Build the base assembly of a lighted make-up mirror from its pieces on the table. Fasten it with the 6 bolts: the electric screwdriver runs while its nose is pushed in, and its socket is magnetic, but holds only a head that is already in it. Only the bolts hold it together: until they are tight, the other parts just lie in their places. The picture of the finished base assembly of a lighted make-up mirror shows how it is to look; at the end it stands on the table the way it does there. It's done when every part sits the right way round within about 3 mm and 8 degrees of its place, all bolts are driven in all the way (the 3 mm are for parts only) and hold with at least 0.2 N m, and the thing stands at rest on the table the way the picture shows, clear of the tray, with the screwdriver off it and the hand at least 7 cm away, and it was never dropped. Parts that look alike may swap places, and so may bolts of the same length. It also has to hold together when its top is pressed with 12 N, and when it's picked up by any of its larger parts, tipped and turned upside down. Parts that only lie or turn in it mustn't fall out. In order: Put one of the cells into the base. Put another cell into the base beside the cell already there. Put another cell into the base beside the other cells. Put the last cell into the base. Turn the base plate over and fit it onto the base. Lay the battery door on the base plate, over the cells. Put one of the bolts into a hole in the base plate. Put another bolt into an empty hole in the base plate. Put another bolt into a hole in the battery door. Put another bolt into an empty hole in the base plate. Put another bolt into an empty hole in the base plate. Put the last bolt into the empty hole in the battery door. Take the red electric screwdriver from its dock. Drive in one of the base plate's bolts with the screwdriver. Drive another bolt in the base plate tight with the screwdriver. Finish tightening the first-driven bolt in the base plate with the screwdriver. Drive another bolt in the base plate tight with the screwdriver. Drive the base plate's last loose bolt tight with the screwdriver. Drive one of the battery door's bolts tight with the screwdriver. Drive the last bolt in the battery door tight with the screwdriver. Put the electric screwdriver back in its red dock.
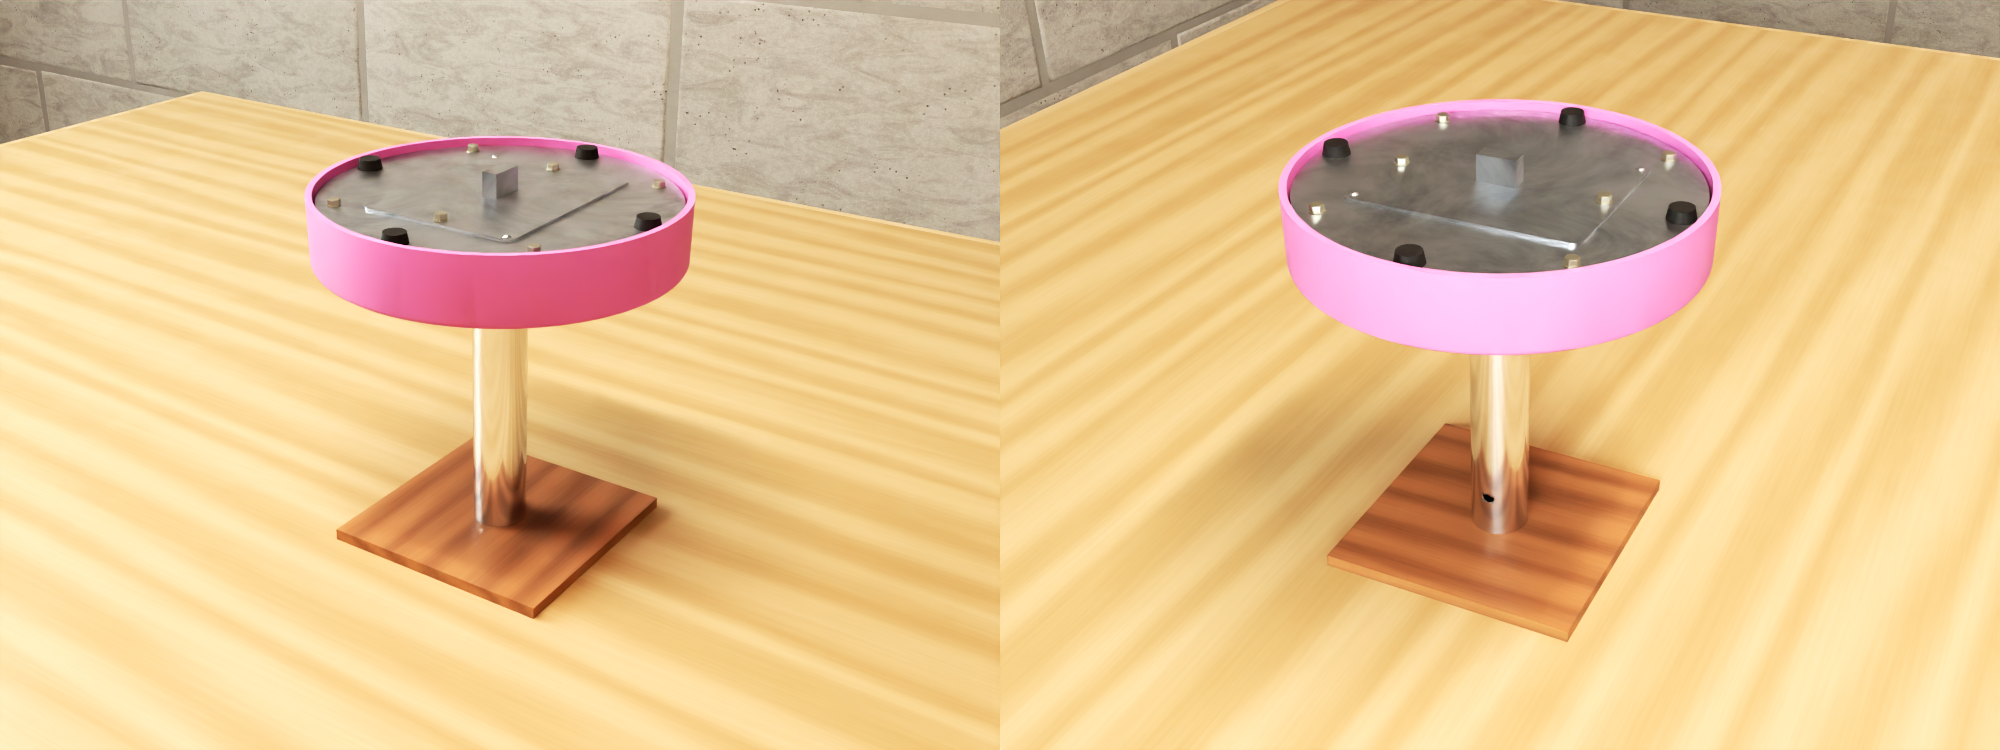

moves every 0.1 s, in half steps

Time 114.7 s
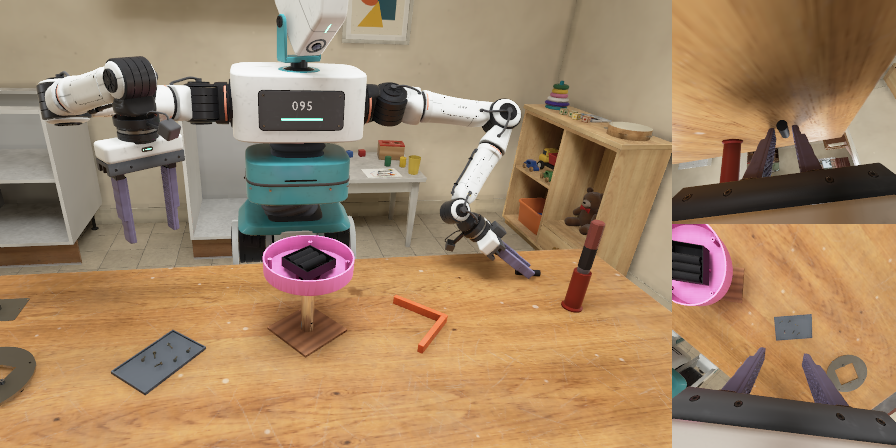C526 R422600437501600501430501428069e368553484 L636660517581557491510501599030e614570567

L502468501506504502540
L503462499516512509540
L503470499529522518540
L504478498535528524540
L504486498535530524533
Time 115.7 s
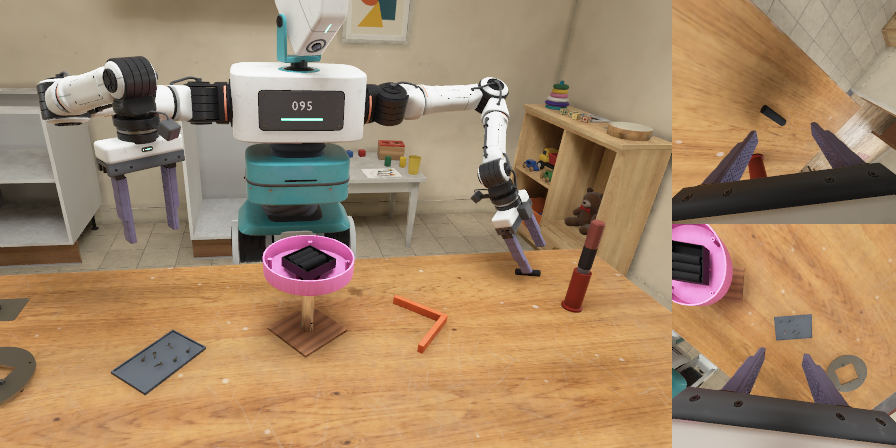C526 R422600437501600501430501428069e368553484 L637650516552585494560468574098e610559588

L503494499525540524500
L502496501522540525500
L500496500519542525500e498504506
L500496500519544525500
L500498500517544524500
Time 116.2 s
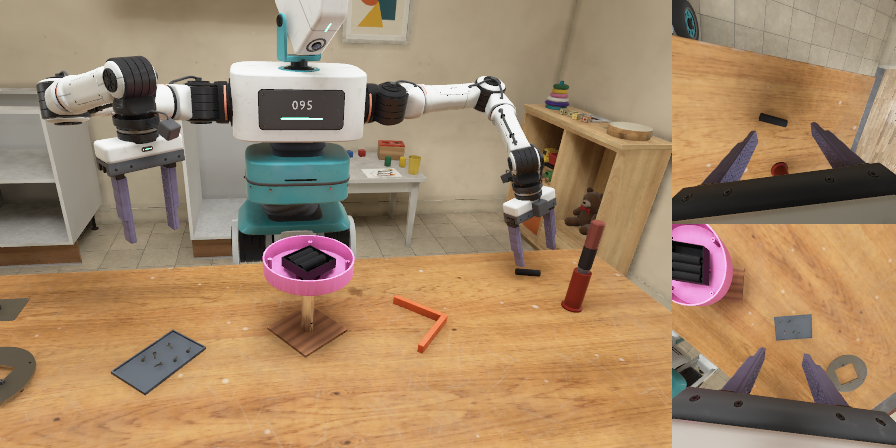C526 R422600437501600501430501428069e368553484 L638649516529596496589475538098e610559590

L500500500515544525500
L502500501512544525500
L502508501509544526500
L503516499505544525500
L500524500503532517500
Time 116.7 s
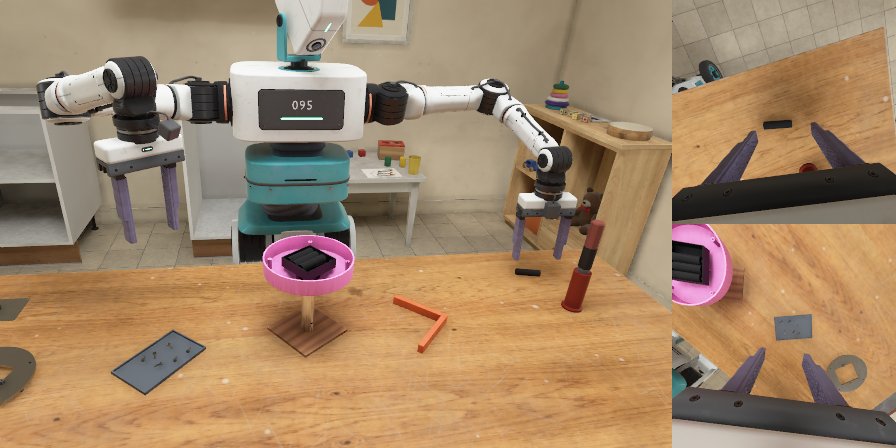C526 R422600437501600501430501428069e368553484 L637651516503600498600496496098e611560585

L500530500503514507500
L500524500502504501500
hold
hold
L500500500500500500500
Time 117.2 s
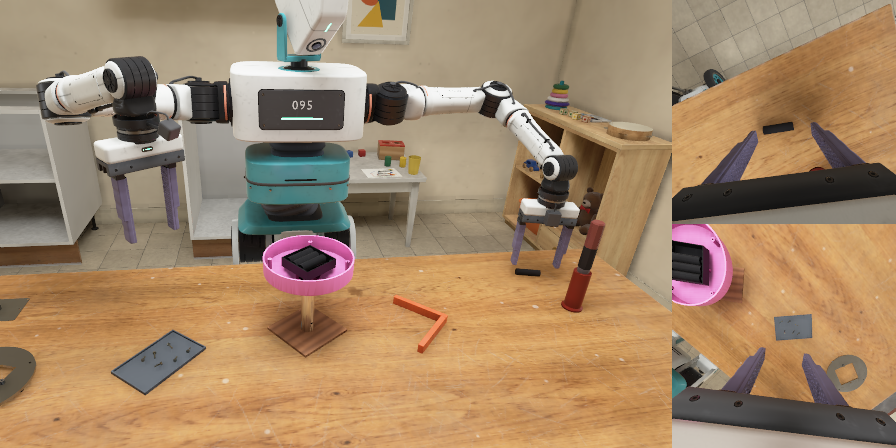C526 R422600437501600501430501428069e368553484 L637655516500600500599500490098e612561582

L500500500
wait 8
L499500502500500500530
L487500501
L472500502
L461500504
L458500505
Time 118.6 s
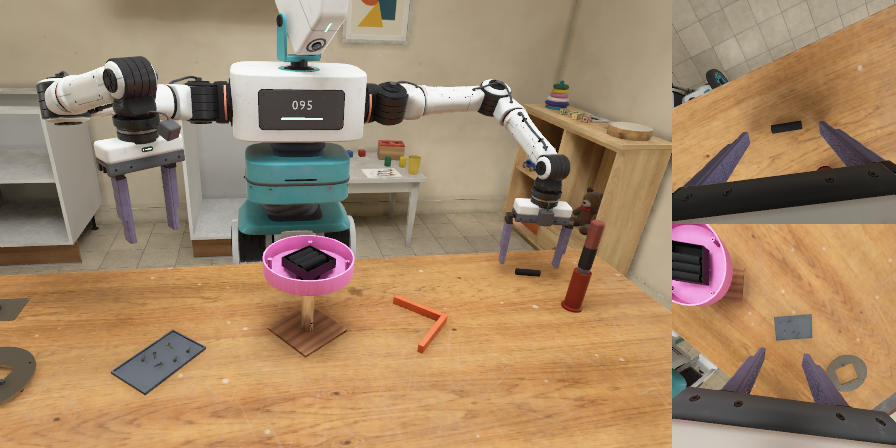C526 R422600437501600501430501428069e368553484 L632655517500600500599500490128e612560584

L461500504
L467500502
L482500502
hold
hold
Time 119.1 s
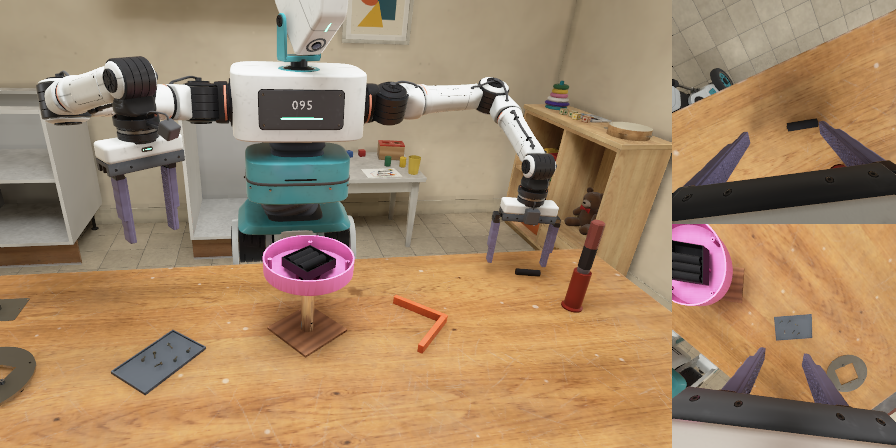C526 R422600437501600501430501428069e368553484 L625655517500600500599500490128e611559586

hold
hold
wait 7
L500500500500500500460
L513500499500500500460
L528502498500498500460
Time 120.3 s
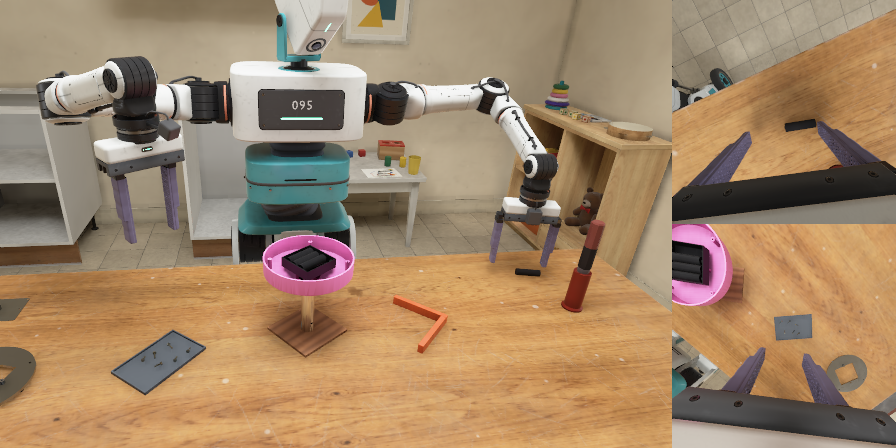C526 R422600437501600501430501428069e368553484 L627655517500600500599500490111e611559586

L537502496500498500460
L538502497
L530510499500498500500
L518520498
L507524500
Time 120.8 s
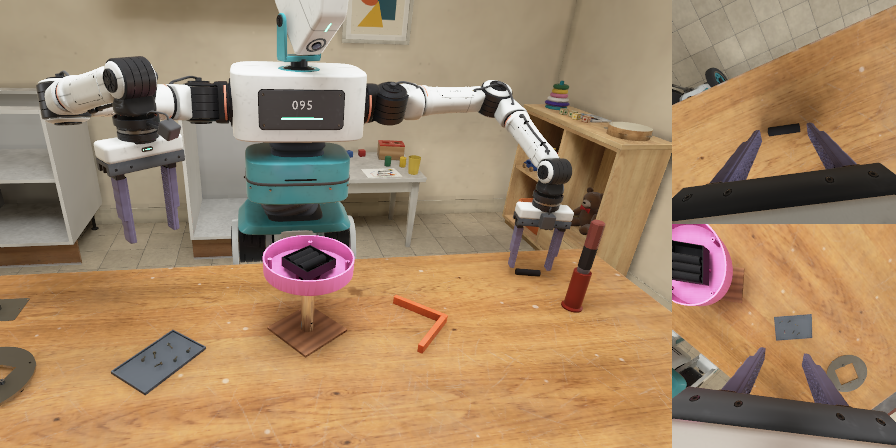C526 R422600437501600501430501428069e368553484 L635658517500600500600500491081e612560582

L502522501
L499516502
hold
hold
L500498500500500500460
L500498500500500500460
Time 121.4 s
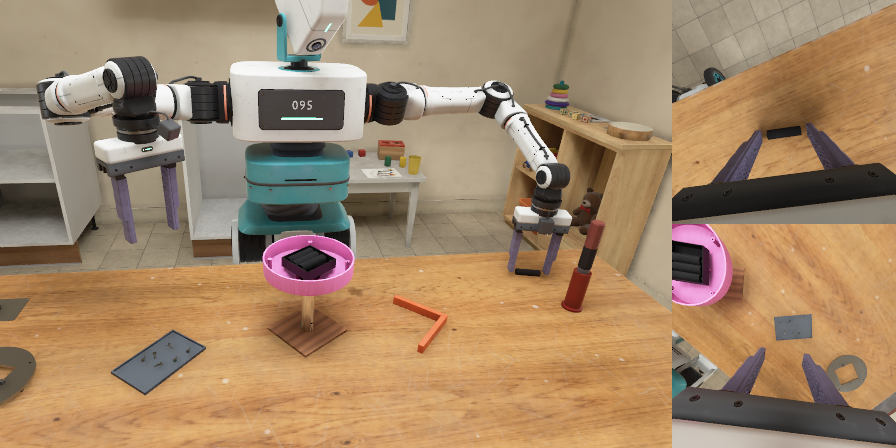C526 R422600437501600501430501428069e368553484 L635661517500600500600500491081e612561581

L501500498498500499460
hold
L500500500500500500460
L499500502502500501490
L500500500500500500490
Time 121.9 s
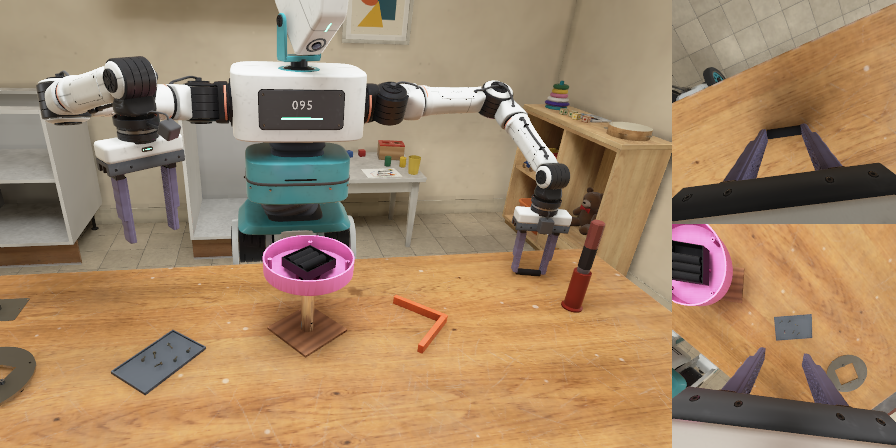C526 R422600437501600501430501428069e368553484 L635661517500600499600500491062e612561581

L500500500500500500490
hold
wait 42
L500496500
L500478500e496504512
L495458497500502500500
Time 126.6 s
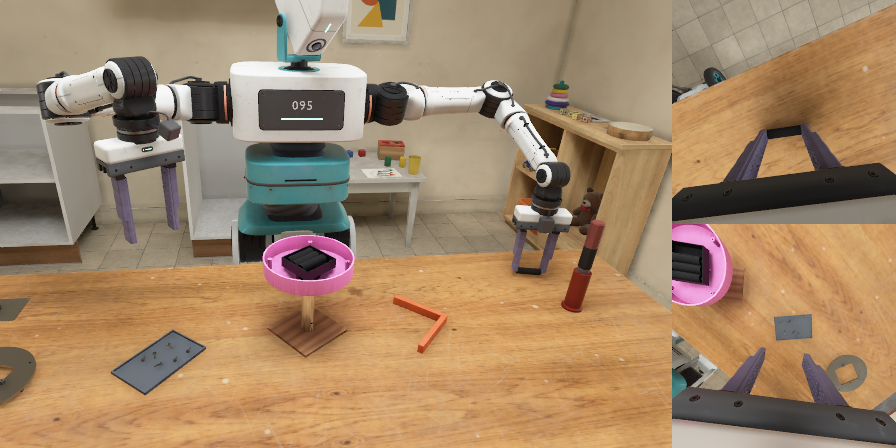C526 R422600437501600501430501428069e368553484 L635659517500600499600500491062e612561583

L479444488500510500500
L460440477500520500500
L438450467500530500500
L421462460502536501500
L413468457502540501500
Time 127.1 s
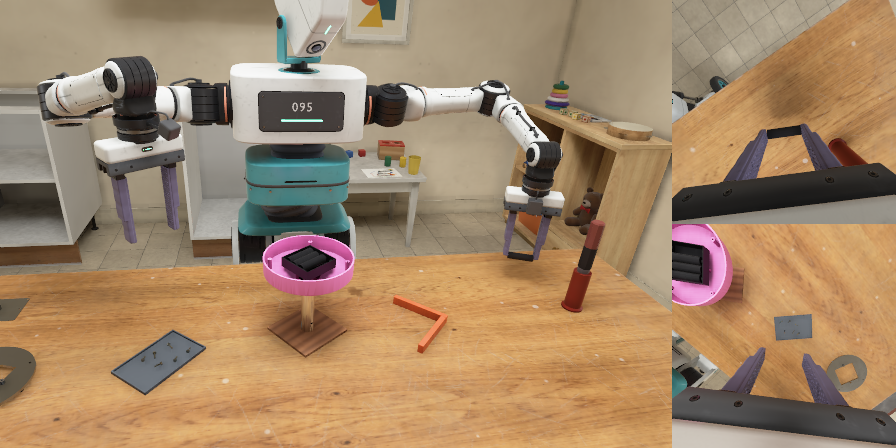C526 R422600437501600501430501428069e368553484 L621645510501600499595499470062e612561583

L410470457501542503500
L412472456499542502500
L413472457500540500500
L415474458502540501500
L413474457501540503500
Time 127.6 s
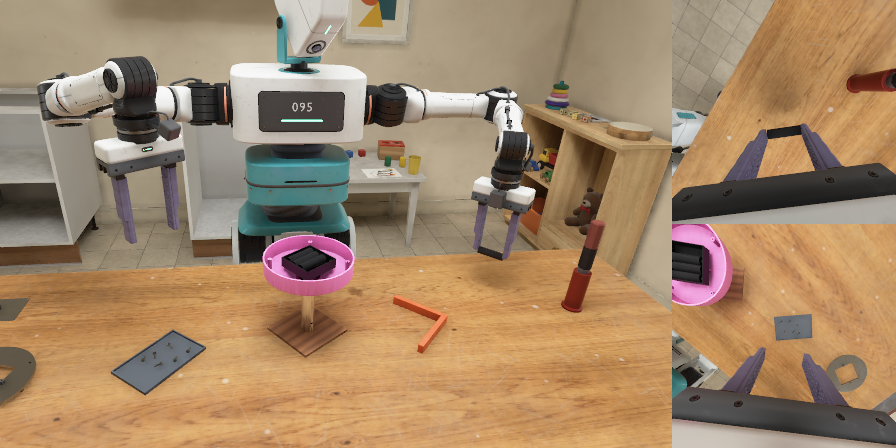C526 R422600437501600501430501428069e368553484 L597637498500600500577500436062e614564572

L413470454499540502500e505506430
L413470457500540500500
L412472458500540500500e497504417
L413472457500540500500
L413472457500542500500
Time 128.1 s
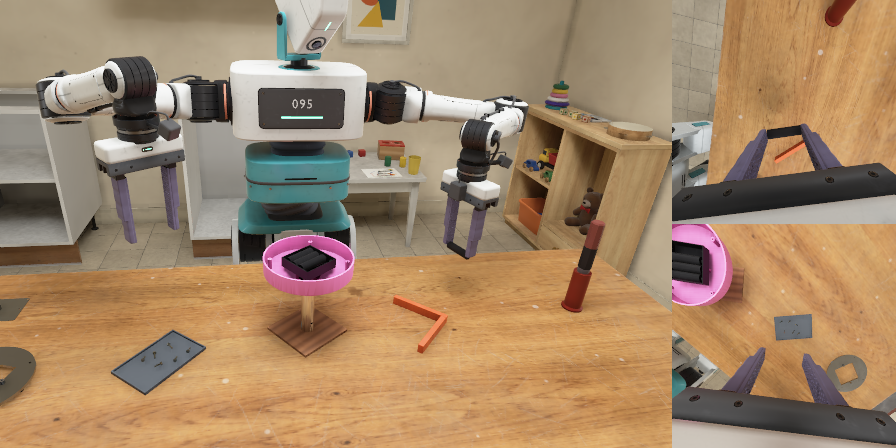C526 R422600437501600501430501428069e367552484 L573629487500600499547499412062e614566550

L413474457501542503500e478498409
Re501506498 L413472457501540503500
L414472455500540500500e465492407
L414472455500540500500
L414470455499540502500
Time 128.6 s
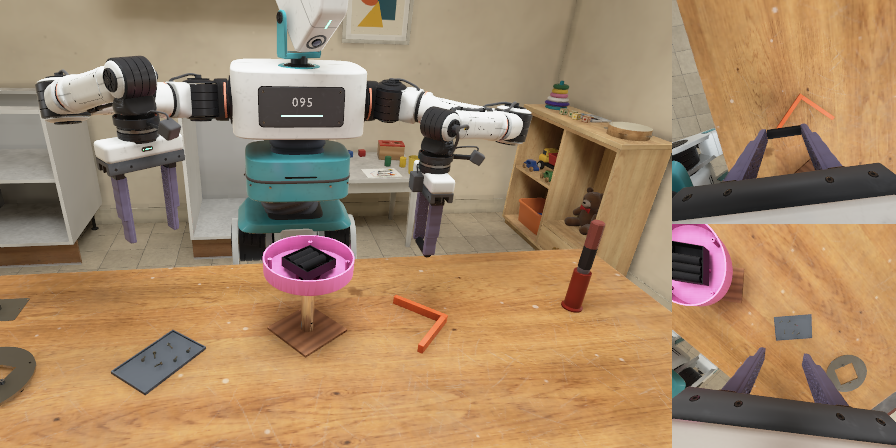C526 R422599437501600501430501428069e367552484 L549621475500600501509501400062e605565524

L412474456499540502500
L412472456497540501500e440482422
Re503506499 L412470456497540501500
L412470456499540502500e430480432
Re502504501 L412472456500540500500
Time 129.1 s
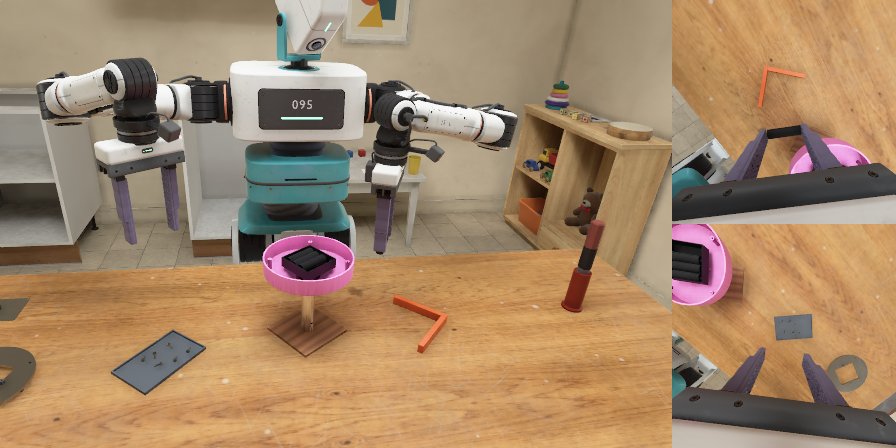C526 R422600437501600501430501428069e367552484 L525614463500600501471501404062e587561503

L413472454497540501500e421476445
L413478457499542502500
L414474455499540502500
L421484460499536502500
L432496465497532501500
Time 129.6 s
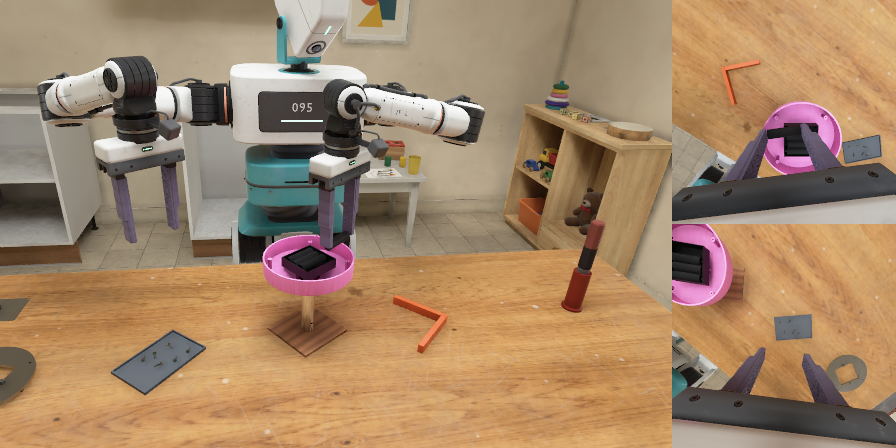C526 R422600437501600501430501428069e368553484 L502607452500600501438501422062e564556490

L456518476497520501500
L479536488499510502500
L493538495
L498532499
L500518500
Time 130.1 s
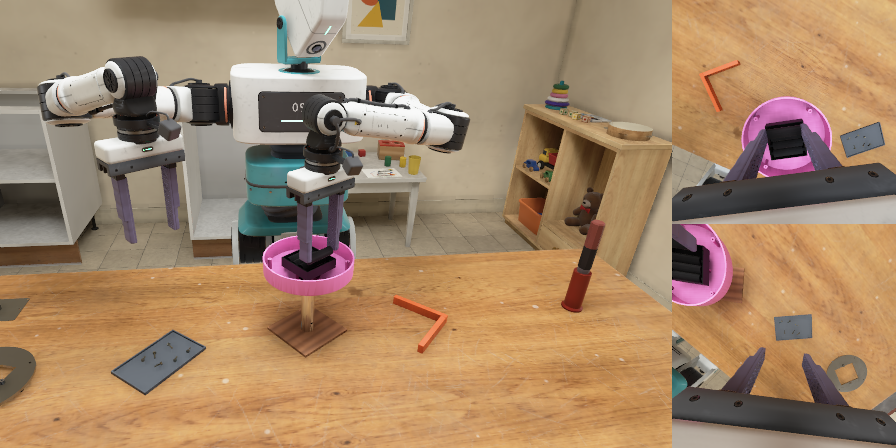C526 R422600437501600501430501428069e368553484 L496614448499600501430500429062e558560487

hold
L500500500
hold
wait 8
L500502500502500497500
L500506500506500492500
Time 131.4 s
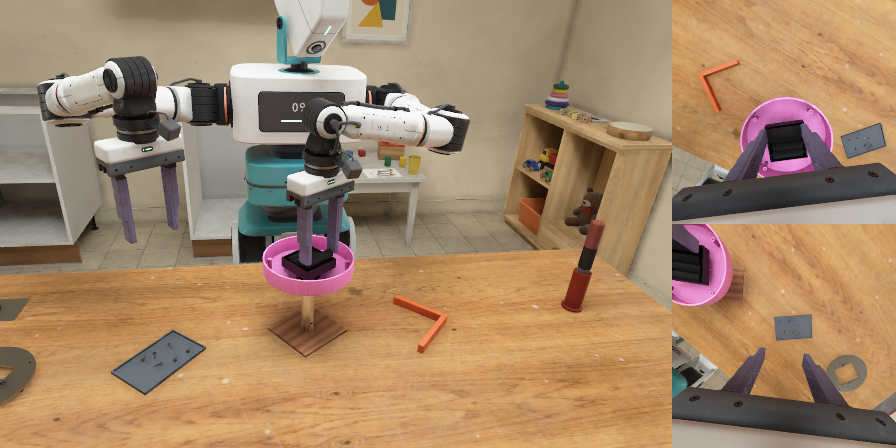C526 R422600437501600501430501428069e368553484 L496615448500600501430501429062e558560487

L500510500508500491500
L500510500506500495500
L500510500e496496499
L499506497
L499502497
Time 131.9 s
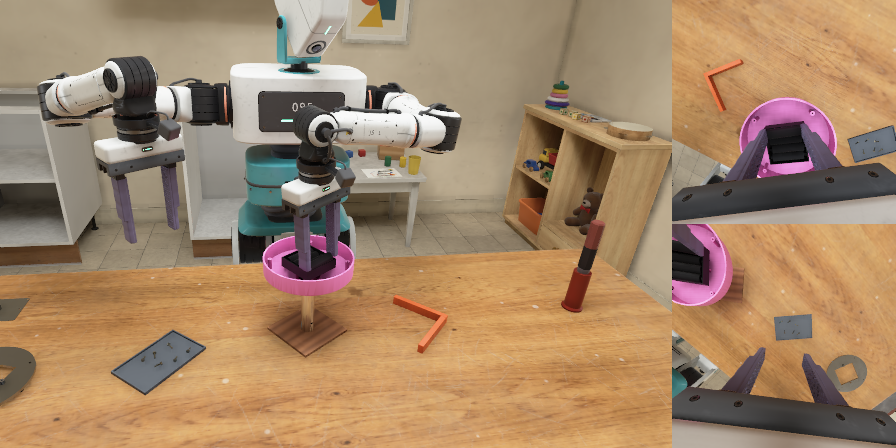C526 R422600437501600501430501428069e368553484 L496617448505600506430507429062e554560486

L498502499496500502500
L498502499494500505500
L498502499493500507500
L498502499494500505500
L498502499
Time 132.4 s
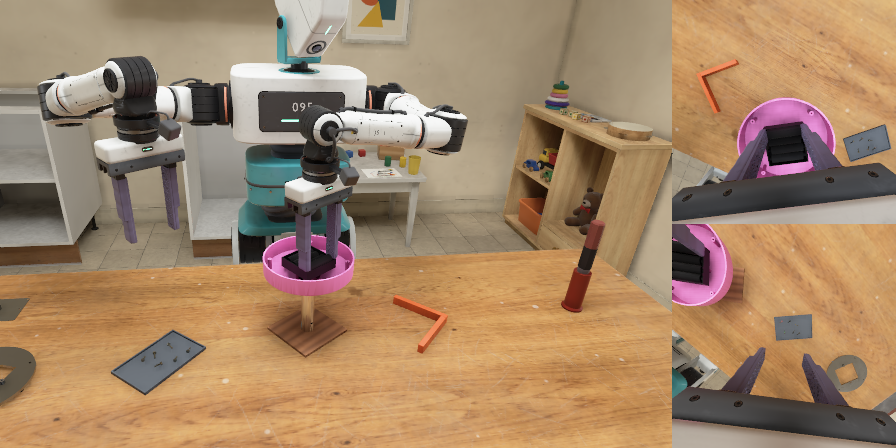C526 R422600437501600501430501428069e368553484 L495618448501600501430501429062e557561487

L500504500499500502500
L500506500
L498506499
hold
hold
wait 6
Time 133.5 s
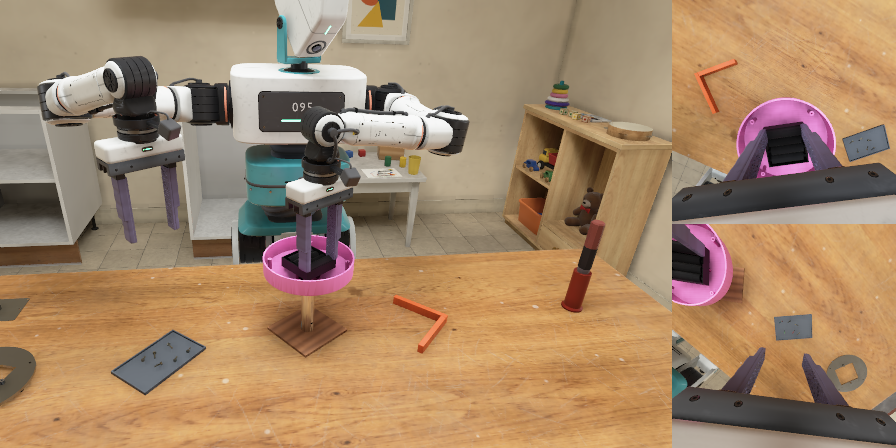C526 R422600437501600501430501428069e368553484 L495619448500600500430500429062e558561487

L498504499502500501514
L498504499502500501506
hold
hold
L502504501
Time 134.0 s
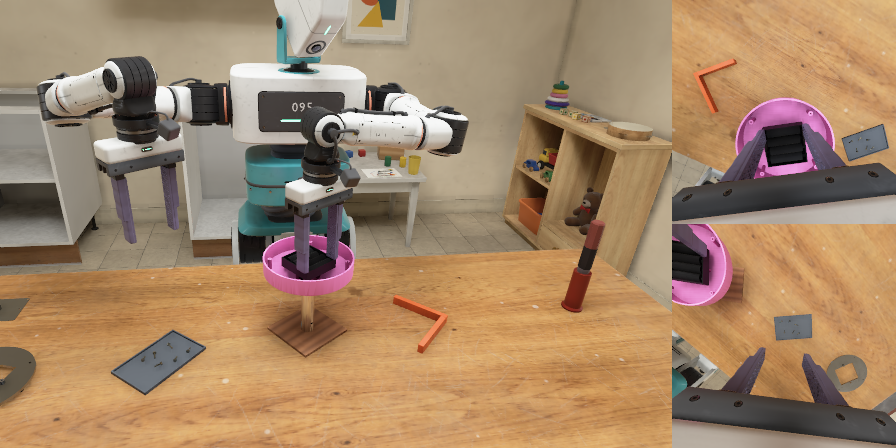C526 R422600437501600501430501428069e368553484 L495618448500600500430500429068e558561487

hold
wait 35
E498500
E482500
E453500
E420500
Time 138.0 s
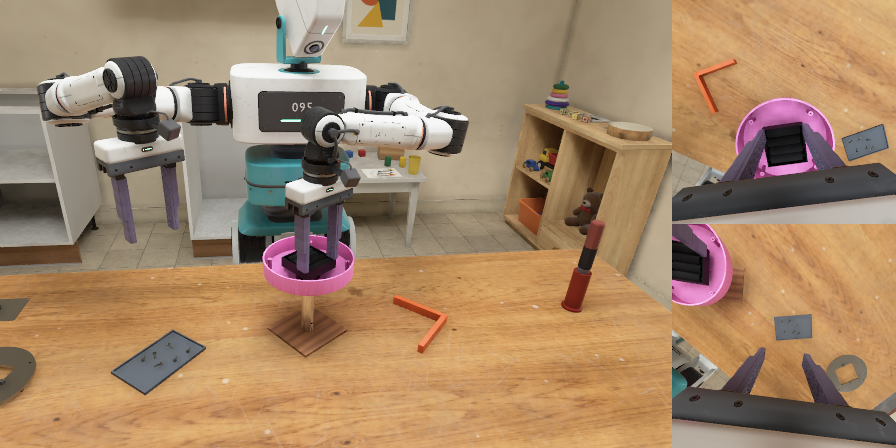C526 R422600437501600501430501428069e368553484 L495618448499600500430500429067e558561487

E394500
E385500
E393500
E420500
hold
